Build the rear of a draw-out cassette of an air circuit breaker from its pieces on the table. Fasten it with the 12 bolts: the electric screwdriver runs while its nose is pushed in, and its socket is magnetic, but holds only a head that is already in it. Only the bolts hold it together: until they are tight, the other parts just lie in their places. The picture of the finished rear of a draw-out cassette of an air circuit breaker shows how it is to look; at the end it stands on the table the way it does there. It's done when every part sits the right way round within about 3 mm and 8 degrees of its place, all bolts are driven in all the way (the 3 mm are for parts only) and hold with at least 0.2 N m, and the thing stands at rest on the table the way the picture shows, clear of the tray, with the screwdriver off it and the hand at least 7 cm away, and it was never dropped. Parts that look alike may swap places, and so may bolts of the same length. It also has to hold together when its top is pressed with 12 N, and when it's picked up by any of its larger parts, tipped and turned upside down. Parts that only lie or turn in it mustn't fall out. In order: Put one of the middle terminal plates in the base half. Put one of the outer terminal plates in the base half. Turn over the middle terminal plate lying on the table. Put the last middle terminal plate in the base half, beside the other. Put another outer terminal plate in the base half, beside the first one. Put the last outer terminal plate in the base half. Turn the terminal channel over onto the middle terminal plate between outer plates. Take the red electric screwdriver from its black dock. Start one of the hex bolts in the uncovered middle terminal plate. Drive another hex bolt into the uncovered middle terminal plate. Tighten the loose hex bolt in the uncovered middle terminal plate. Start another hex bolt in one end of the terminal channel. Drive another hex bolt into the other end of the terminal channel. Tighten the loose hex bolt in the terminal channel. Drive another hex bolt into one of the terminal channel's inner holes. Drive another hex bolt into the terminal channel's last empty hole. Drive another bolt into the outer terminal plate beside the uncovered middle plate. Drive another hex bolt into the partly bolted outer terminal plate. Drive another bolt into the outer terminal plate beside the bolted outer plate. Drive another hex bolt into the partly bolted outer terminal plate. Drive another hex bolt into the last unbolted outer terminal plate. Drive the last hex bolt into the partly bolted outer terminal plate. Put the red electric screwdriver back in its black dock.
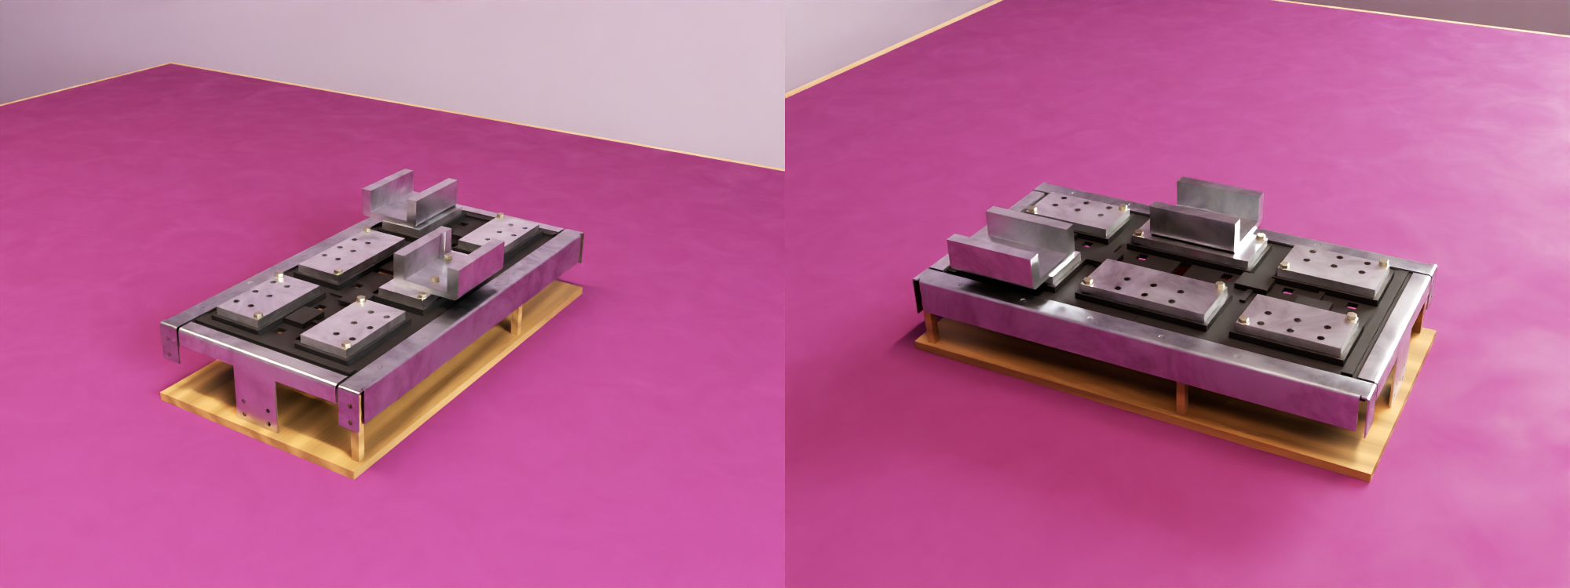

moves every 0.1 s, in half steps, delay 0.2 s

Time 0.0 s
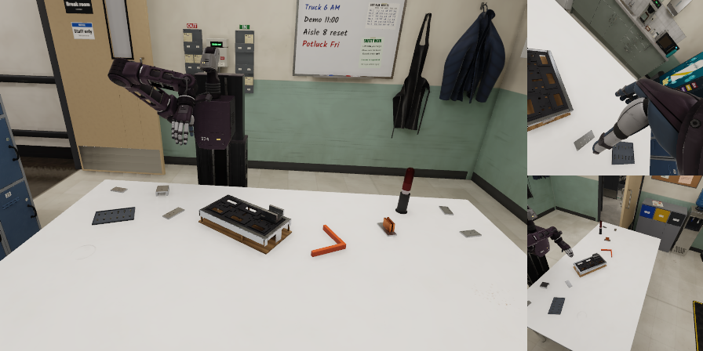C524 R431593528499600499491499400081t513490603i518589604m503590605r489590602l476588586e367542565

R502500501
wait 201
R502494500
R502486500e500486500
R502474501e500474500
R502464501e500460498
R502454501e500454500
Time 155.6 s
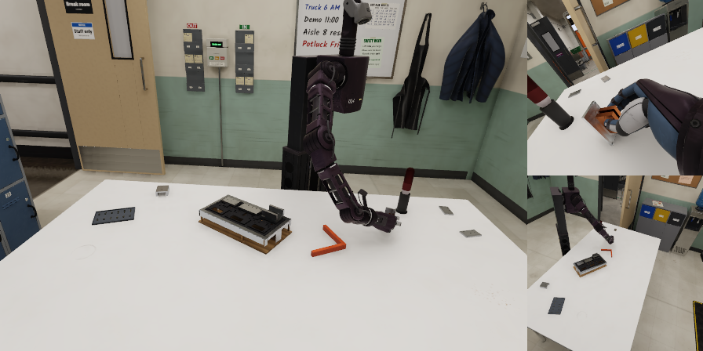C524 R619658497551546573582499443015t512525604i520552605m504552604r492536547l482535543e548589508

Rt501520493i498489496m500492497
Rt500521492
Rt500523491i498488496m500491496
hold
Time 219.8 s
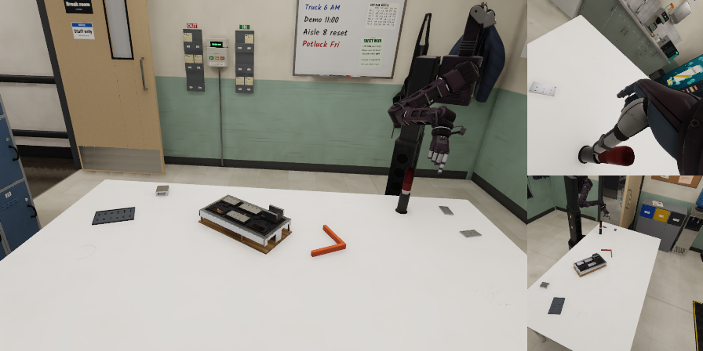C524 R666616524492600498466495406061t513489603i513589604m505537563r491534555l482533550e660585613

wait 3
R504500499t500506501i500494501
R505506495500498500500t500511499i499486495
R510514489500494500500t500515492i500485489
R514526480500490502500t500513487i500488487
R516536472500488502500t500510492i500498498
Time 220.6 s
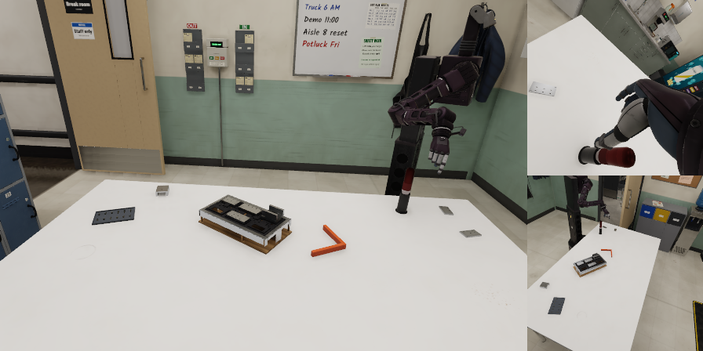C524 R666617524493600498466496406046t513498603i512576602m505537563r491534555l482533550e660585613

R520550462500484502500t500509499i501492499m500500498r500500499l500500499
R524562455502480501500t500515499i502485495m500500497r500500497l501500498
R527570448502476501500t501519496i503480490
R527574440500474502500t500494497i499507498m500500502r500500502l500500501
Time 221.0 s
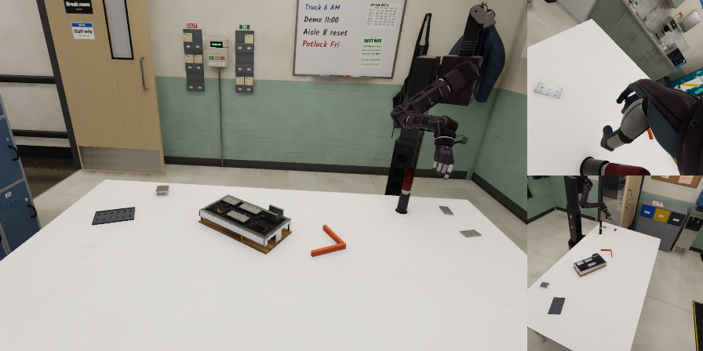C524 R669626517492600498476496403026t513512595i513566595m505537561r491534555l482533549e661587608

R528574438500474502500t499488498r500500502
R530572437500476502500m500500502
R531566441500476502500t500495499r500500501
R528560446500478502500
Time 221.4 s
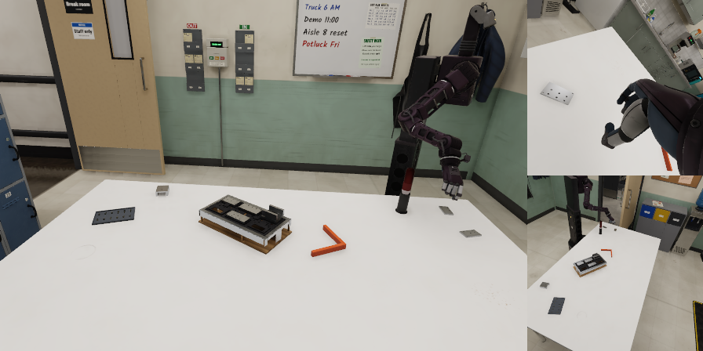C524 R674641505491600498493498400026t513513592i513567591m505537562r491533555l482533550e666589597

R523552458500482500500
R519542467500486500500
R515530476500488500500
R512518483500492502500
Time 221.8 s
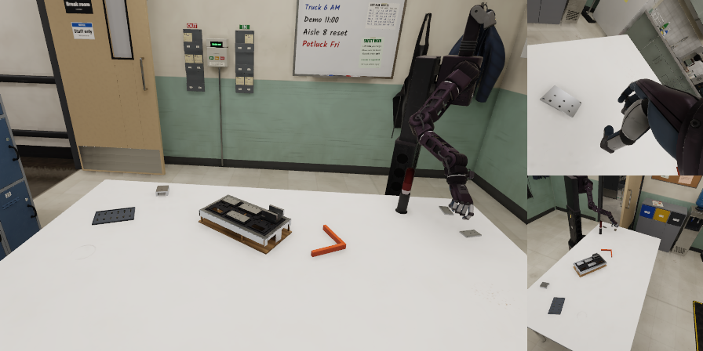C524 R679653495491600498507499400030t513510591i513569591m505537562r491533556l482533550e672590584

R508508492
R504502499
hold
hold
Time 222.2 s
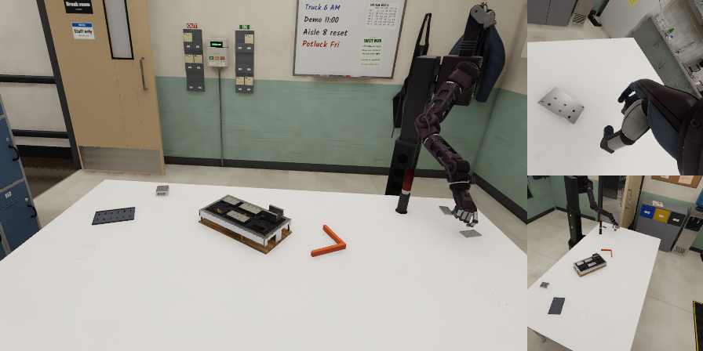C524 R681657491490599498512499401030t513510591i513569591m505537562r491533556l482533550e677590579

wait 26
R502496501
R503490503
R503480503
R503474503
R503472503
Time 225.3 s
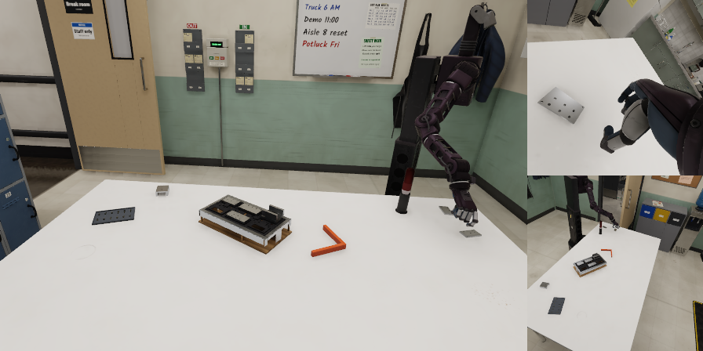C524 R681656491490599498512499401030t513510591i513569591m505537562r491533556l482533550e676590579

R503476503
R503484503
hold
hold
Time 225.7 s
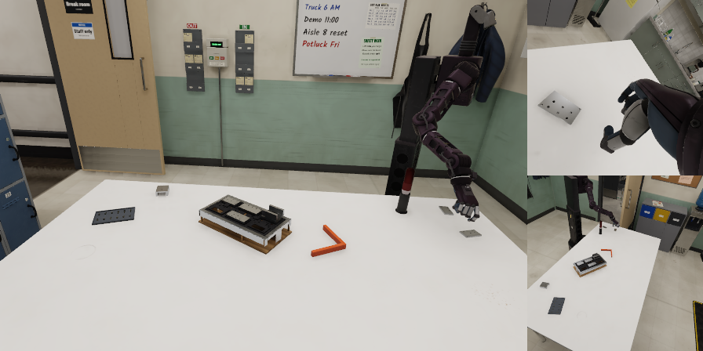C524 R681651492490599498512499401030t513510591i513569591m505537562r491533556l482533550e674588580

hold
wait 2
B501499497
B504497485
B509494467
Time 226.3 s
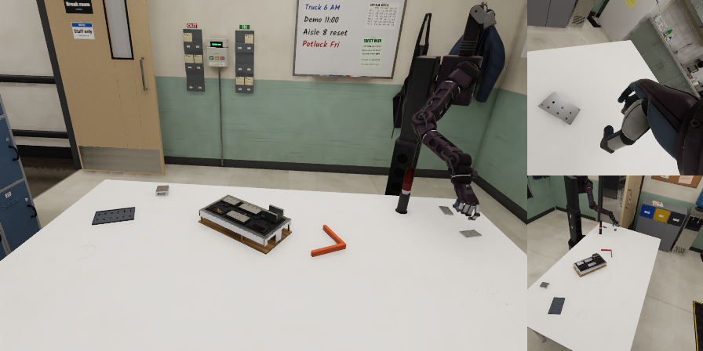C524 R681650492490599498512499401030t513510591i513569591m505537562r491533556l482533550e673588580

B514491451
B517489440
B517488437
B515489442
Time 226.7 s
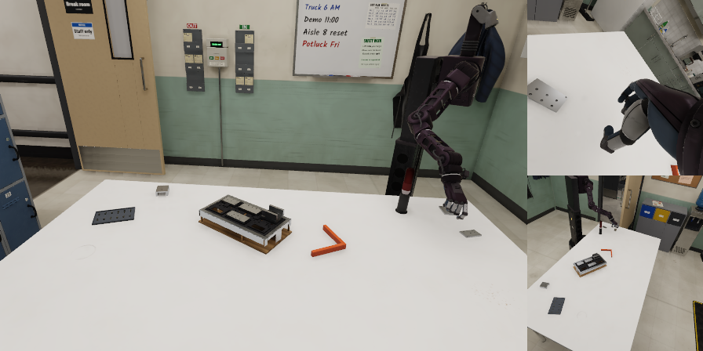C524 R669650493490599498504499400030t513510591i513569591m505537562r491533556l482533550e668588582

B512492453
B508495471
hold
hold
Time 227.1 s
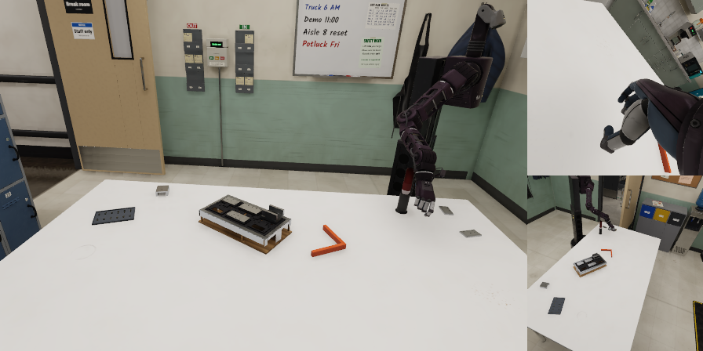C524 R645651498490599500487499401030t513510591i513569591m505537562r491533556l482533550e659588586

hold
hold
hold
hold
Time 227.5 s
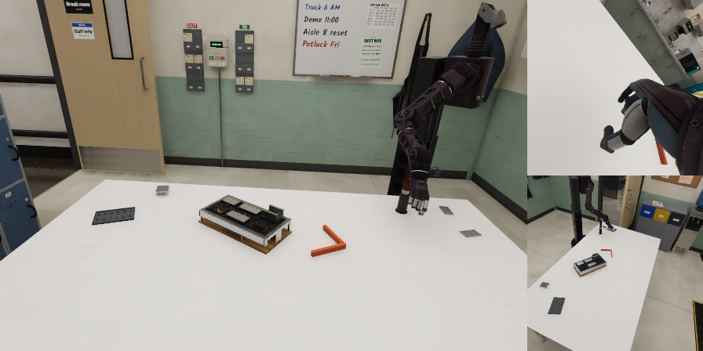C524 R642650499490599500485499401030t513510591i513569591m505537562r491533556l482533550e658588587

hold
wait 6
R506498501
R515500501500498498500
R527500500501496494500
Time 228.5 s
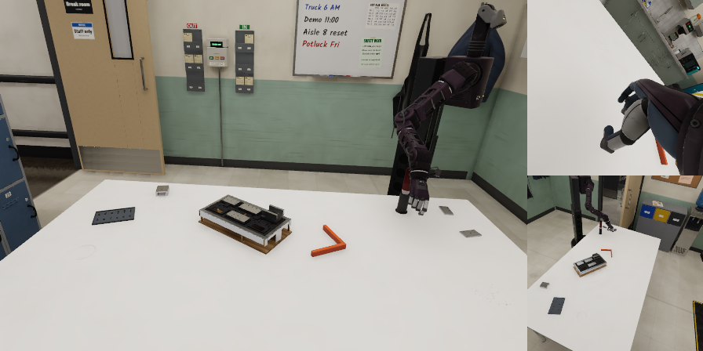C524 R642650499490599500485499401030t513510591i513569591m505537562r491533556l482533550e658588587

R541500499500492490500
R557502497501490485500
R573506495500488482500
R586512492501486477500
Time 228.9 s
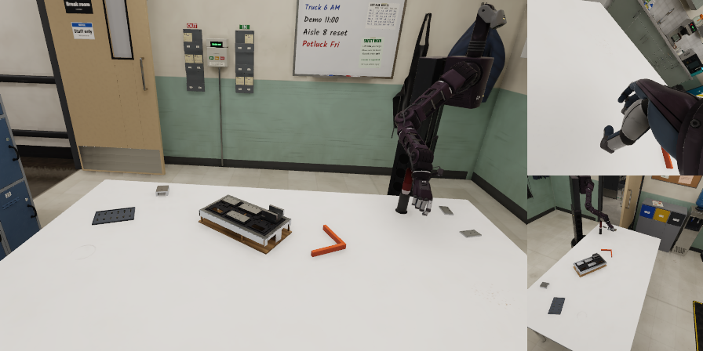C524 R647651499494600500488500401030t513510591i513569591m505537562r491533556l482533550e658589587

R597520491500484475500
R601526492500482475500
R601528494500482473500
R596530498500484473500
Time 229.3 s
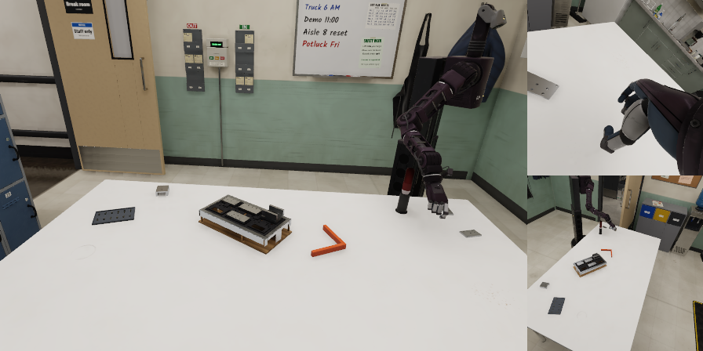C524 R663653498508600501497501400030t513510591i513569591m505537562r491533556l482533550e661592586

R588534500500484475500
R582536501501484477500
R574534501499486480500
R562532500500490484500
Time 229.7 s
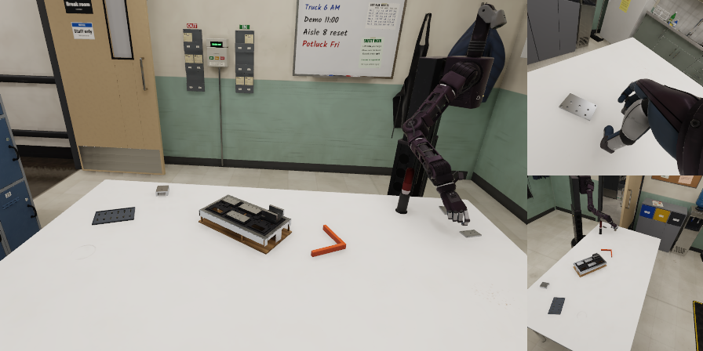C524 R683660497525597503509501400030t513510591i513569591m505537562r491533556l482533550e668597582

R543530500500494490500
R527528500501496494500
R515526503
R509518502
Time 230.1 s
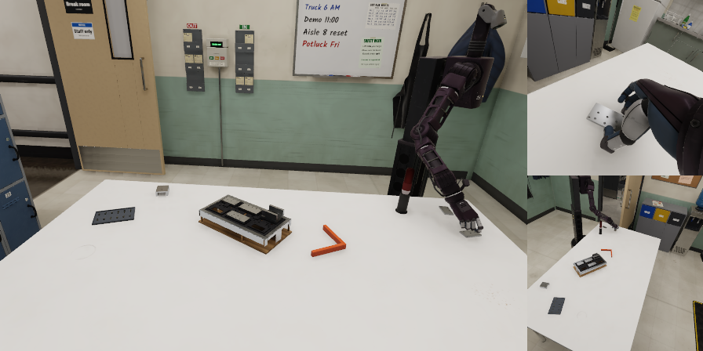C524 R696667497536593505517499401030t513510591i513569591m505537562r491533556l482533550e676601579

R504510501
hold
hold
hold
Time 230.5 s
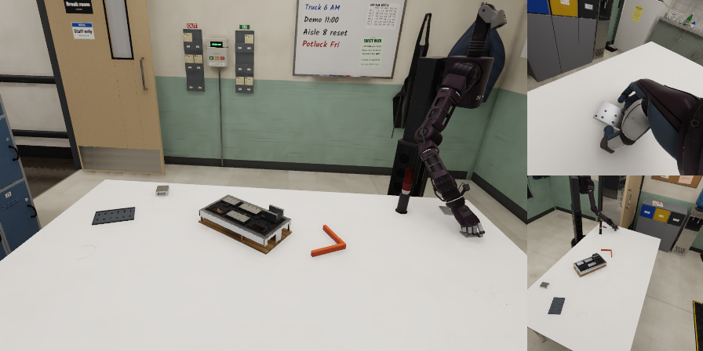C524 R698671497537593506518499402030t513510591i513569591m505537562r491533556l482533550e680603577

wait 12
R500500502
R500502500
R500504500
R502504500
R502504500
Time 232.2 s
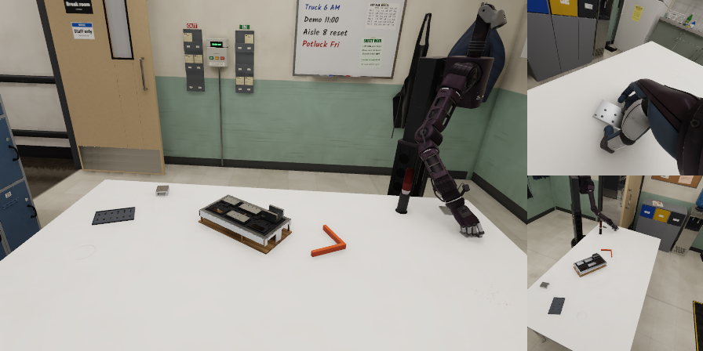C524 R698671497537593506518499402030t513510591i513569591m505537562r491533556l482533550e680603577

R502504500
R502504501
R502506501
R502506501
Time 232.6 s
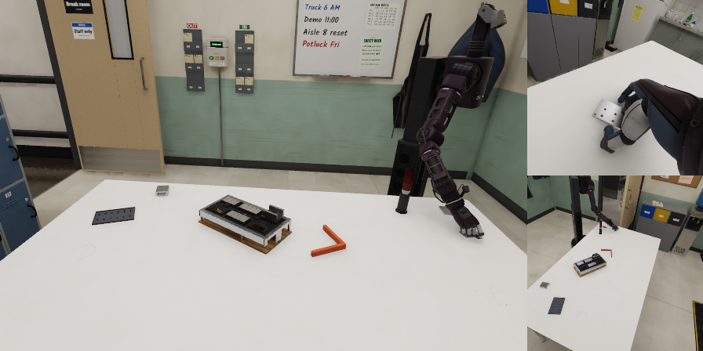C524 R698673497537593506518499402030t513510591i513569591m505537562r491533556l482533550e681603576

R502498501
Rt499500500
hold
hold
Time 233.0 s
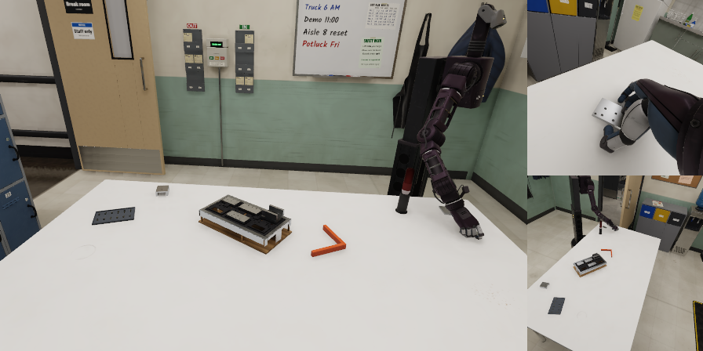C524 R698673497537593506518499402030t513510591i513569591m505537562r491533556l482533550e681603575

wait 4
R502500501
R502502501
R502504501
R502498501
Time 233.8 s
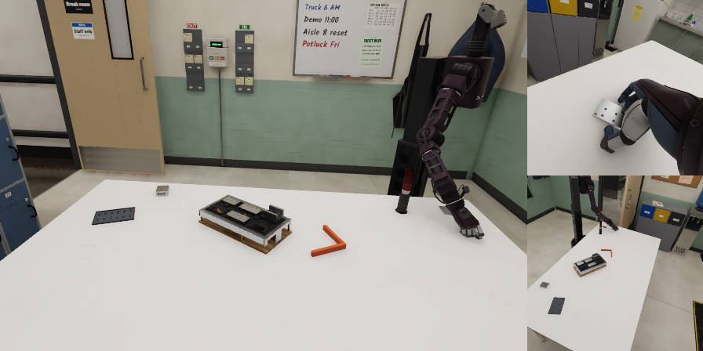C524 R698673497537593506518499402030t513510591i513569591m505537562r491533556l482533550e681603576

hold
hold
hold
hold
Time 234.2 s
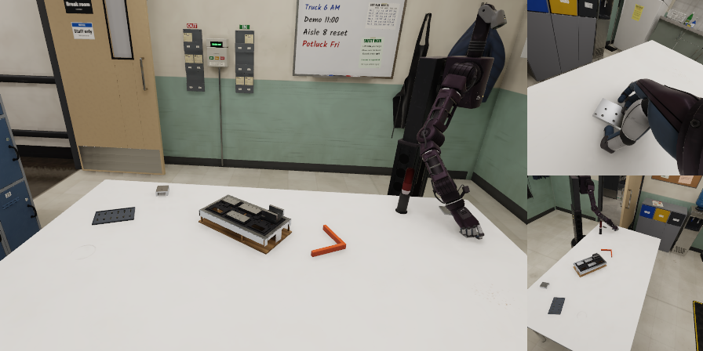C524 R698673496537593506518499402030t513510591i513569591m505537562r491533556l482533550e681603576

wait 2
Rt500503500i500495501
Rt501505500
Rt500504500i500499500
Rt501506499i501495498m500500499r500501499l500500499
Rt501509498i502491497m500500497r500500497l500500498
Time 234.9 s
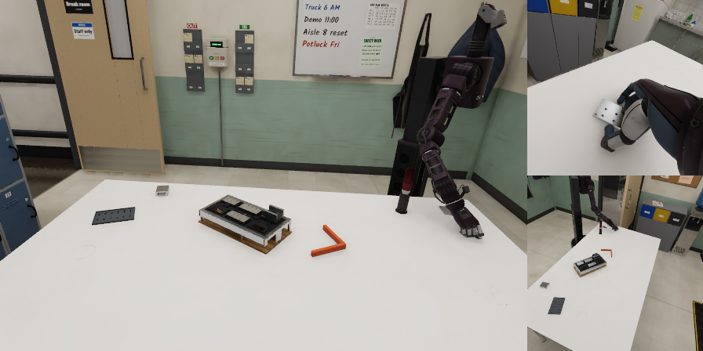C524 R698673497537593506518499402026t513512591i513565592m505537562r491533556l482533550e681603576

Rt501512497i502488496l501500498
Rt501511497i501490497m500500497r500500498l501500498
R502500500t501513496i502488496m500500497r500500498l501500498
Rt501515495i502486495r500500498l500500498
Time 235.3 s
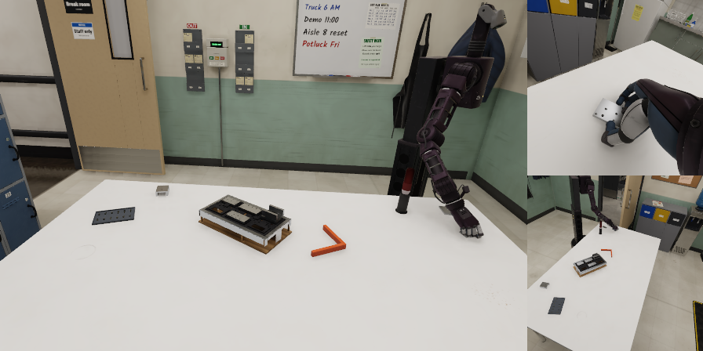C524 R698673497537593506518499402019t514517590i514561590m505537560r491534553l482533548e681603576

Rt501516495i502486495m500500497r500500498l500500498
Rr500500498l500500498
Rm500500498r500500498
Rm500500498r500501498l500501498
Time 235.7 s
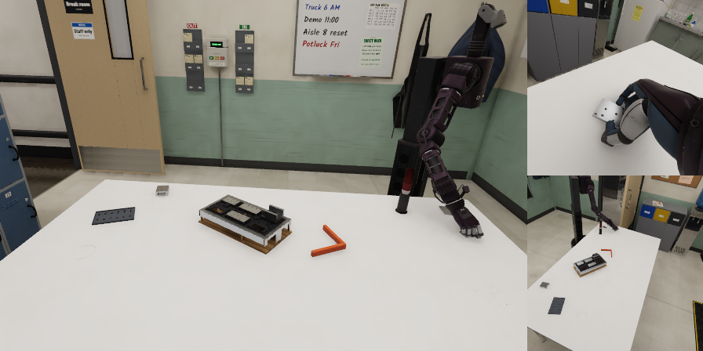C524 R698673497537593506518499402019t514517591i514561591m505537557r492534551l483533546e681603576

Rm500500498r500501498
Rm500501498
Rr500501499l500501499
hold
R502498500r500501499
R502494500r500501499
R502488500t501516494
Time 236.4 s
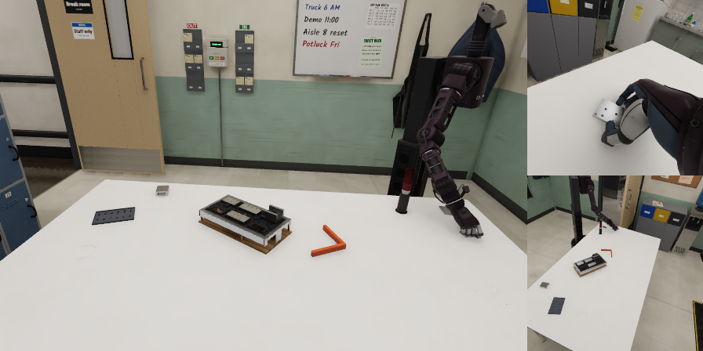C524 R698673497537593506518499402020t514517591i514561591m505538553r492535548l482535543e681603575

R502482501
R502480501
R502478501500498498500
R502482501
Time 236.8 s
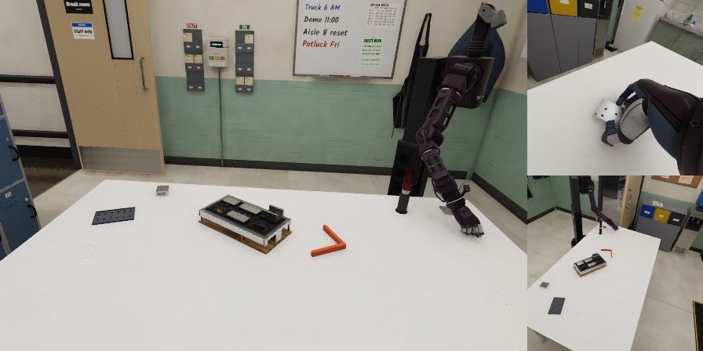C524 R698671496537593506518499402019t514517591i514561591m505538553r492536547l482535543e680603576

R500486502
Ri503485494
hold
R502498501
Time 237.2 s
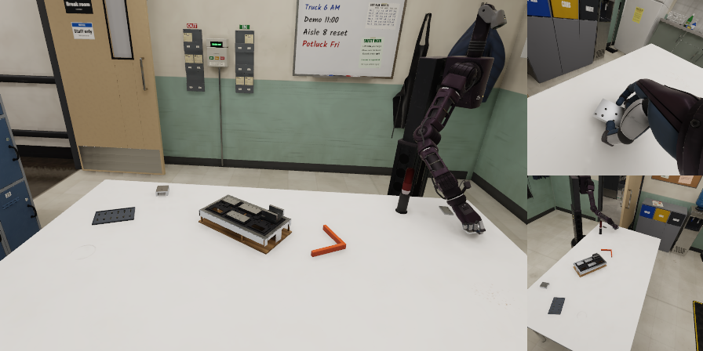C524 R698668496538592506519499402019t514518591i514561591m505538553r492536547l482535543e678602578

hold
hold
hold
hold
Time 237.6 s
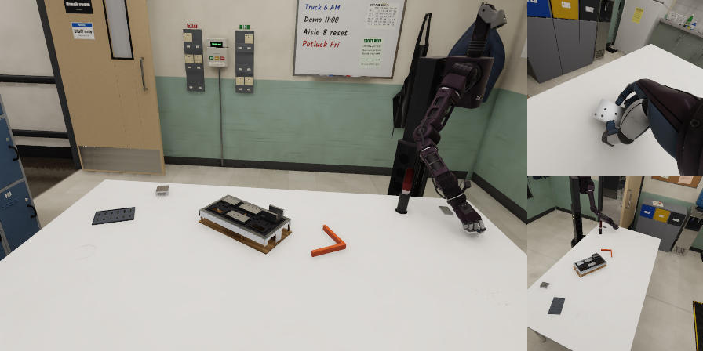C524 R698667496538592506519499402019t513518591i515561591m505538553r492536547l482535543e678602578

hold
hold
hold
Rt502516494
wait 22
Rt502516494
hold
hold
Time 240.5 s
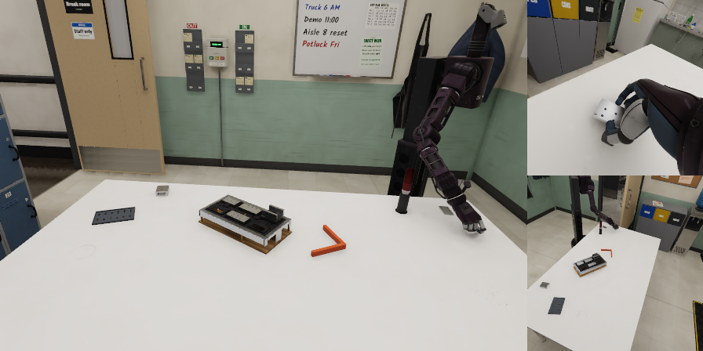C524 R698667496538592506519499402019t514518591i515561591m505538553r492536547l482535543e678602578

hold
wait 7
R500496502
R500490502
R500480502
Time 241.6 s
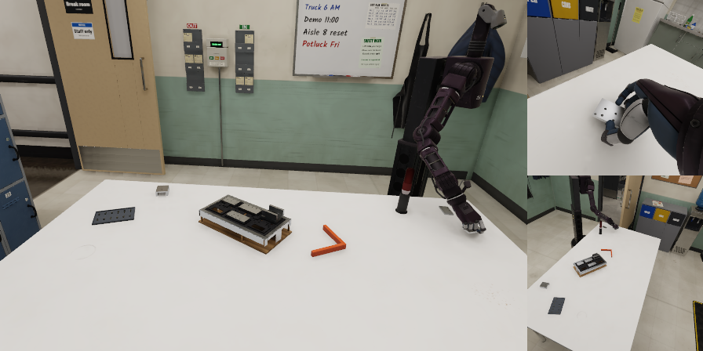C524 R698667496538592506519499402019t514518591i515561591m505538553r492536547l482535543e678602578

R499468504
R499456502
R500444502
R504436499
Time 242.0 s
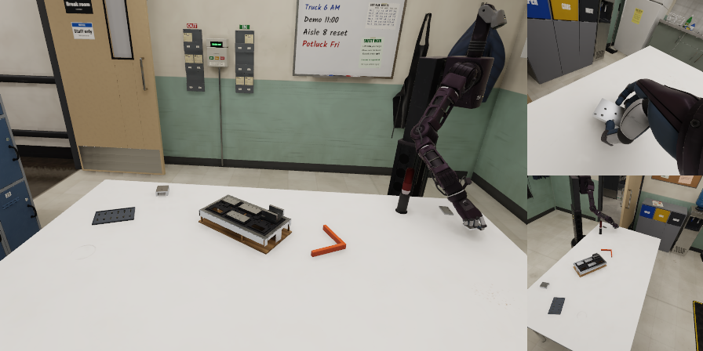C524 R698663497538592506519499402019t514518591i515561591m505538553r492536547l482535543e675601579

R503438497
R503448497500500500500
R501464498
R502478501
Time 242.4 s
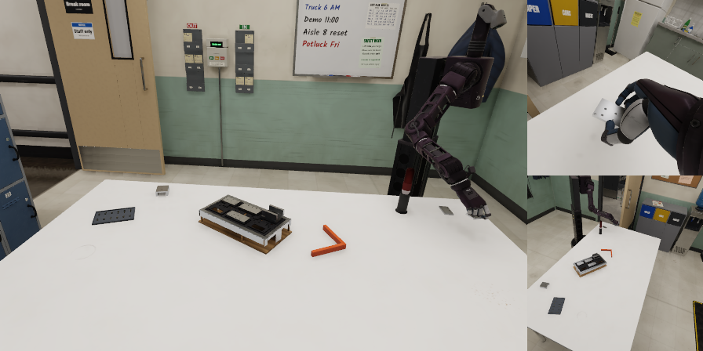C524 R698651496538592506519499402019t514518591i515561591m505538553r492536547l482535543e669597581

hold
hold
R500498500
hold
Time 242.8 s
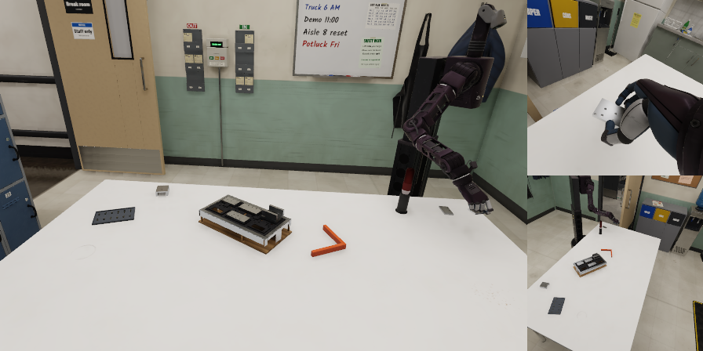C524 R698647496538592506519499402019t514518591i515561591m505538553r492536547l482535543e667595582

hold
R502498501
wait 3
B498497500
B495492500
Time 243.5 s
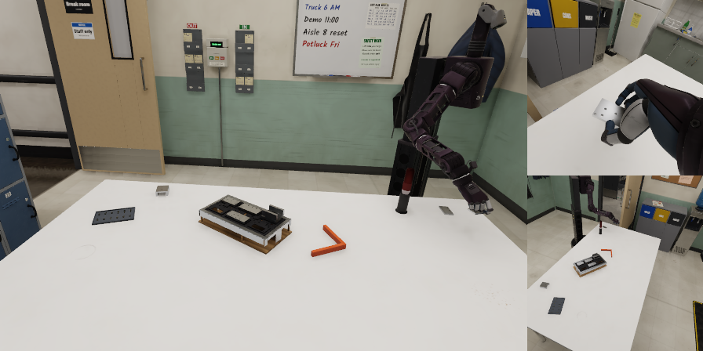C524 R698647496538592506519499402019t514518591i515561591m505538553r492536547l482535543e667595581

B492487500
B489482500
B486477500
B484473501
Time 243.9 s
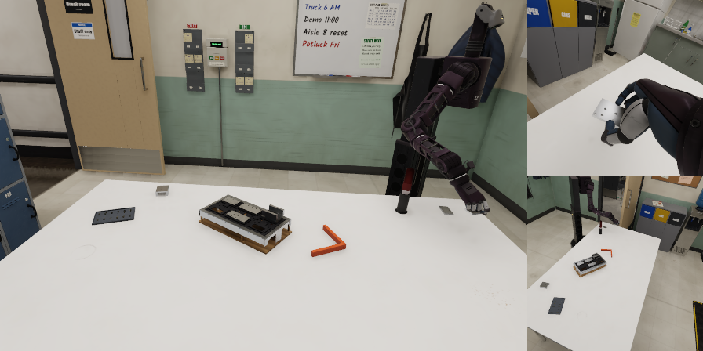C524 R694647495538592506519499402019t514518591i515561591m505538553r492536547l482535543e664595581

B482469501
Rt502516495 B479465500
B476461500
B474457500
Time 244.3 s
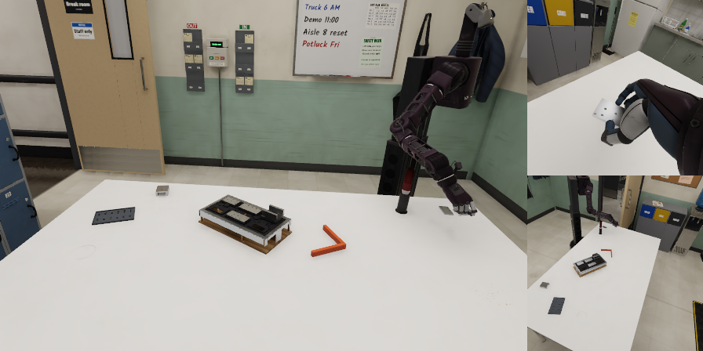C524 R680647493538592506519499402019t514518591i515561591m505538553r492536547l482535543e651595578

B473453501
B470450501
Rt501516494 B468447501
B467445500
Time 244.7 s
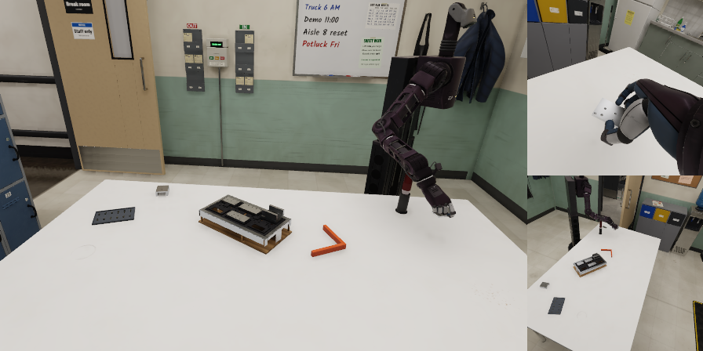C524 R659647489537592506519499402019t515518592i515561591m505538553r492536547l482535543e631595575

B466443500
B464441501
B463439501
B463437501
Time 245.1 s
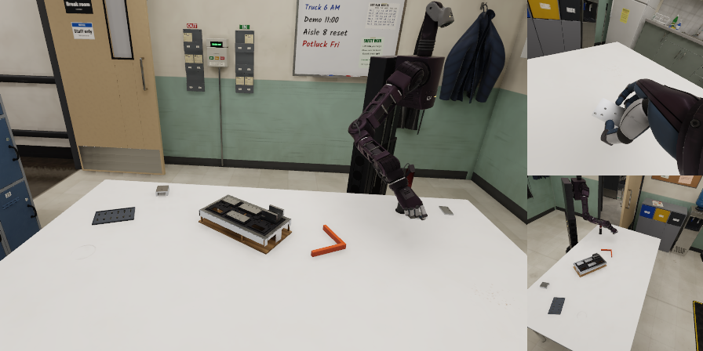C524 R632647484538592506519499402019t515518592i515561591m505538553r492536547l482535543e604595570

B463437501
B462437501
B461436501
B462437500
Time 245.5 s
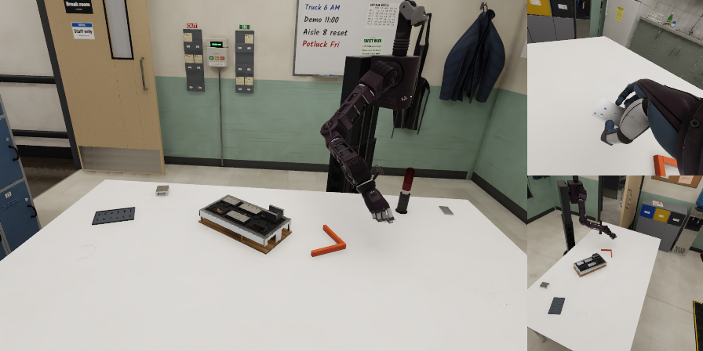C524 R602647478538592507519499402019t515518592i515561591m505538553r492536547l482535543e574595564

B462437500
B462437501
B464439501
B465441501
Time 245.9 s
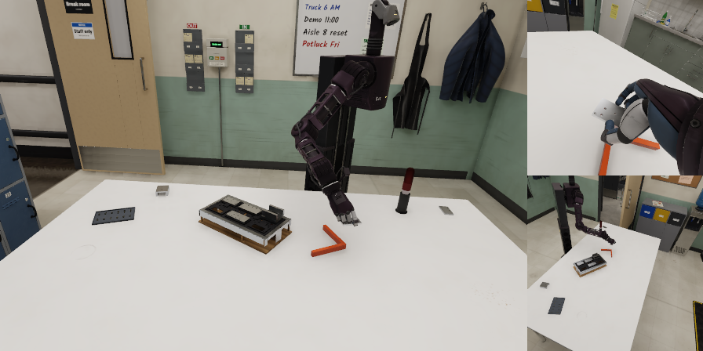C524 R571647473538592507520499402019t515518592i515561591m505538553r492536547l482535543e543595559

B466444501
B466445501
B468447500
B471451500
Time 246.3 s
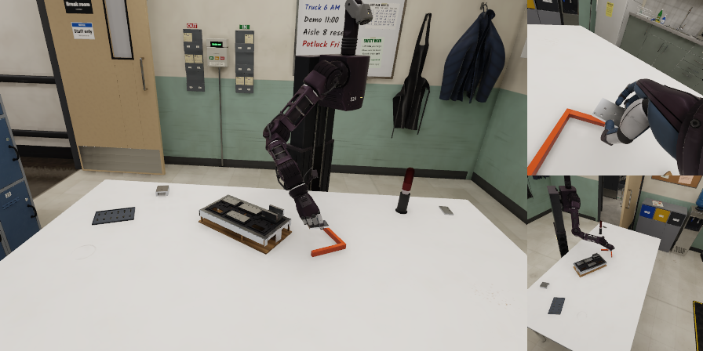C524 R543647467537592507520499402019t515518592i515561591m505538553r492536547l482535543e515595553

B473454501
B475457501
B477462500
B479466500
